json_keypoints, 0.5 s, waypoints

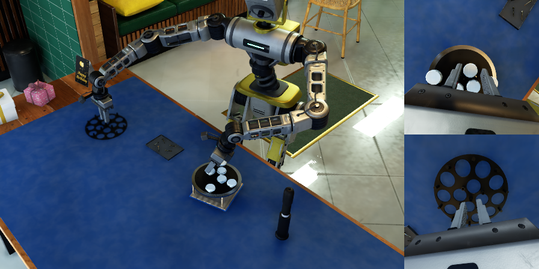R 464 -562 48, -1 0 -100, -23 -97 0, 23. L 513 52 113, 9 -41 -91, -98 -20 0, 44. Base. Camera 1542 733 1280, -63 -44 -64, -57 82 -1
{"right": {"points": [465.0, -562.5, 168.0, 469.3, -541.2, 48.0, 459.4, -583.2, 48.0]}, "left": {"points": [502.6, 101.8, 221.9, 482.0, 46.0, 112.9, 544.6, 58.9, 113.2]}, "base": [0.0, 0.0, 0.000]}

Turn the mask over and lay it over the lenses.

{"right": {"points": [468.2, -561.5, 141.8, 471.8, -540.3, 21.8, 462.0, -582.3, 21.8]}, "left": {"points": [473.5, 146.8, 282.0, 464.0, 100.6, 167.1, 524.9, 119.3, 172.4]}, "base": [-0.4, -0.1, 0.000]}
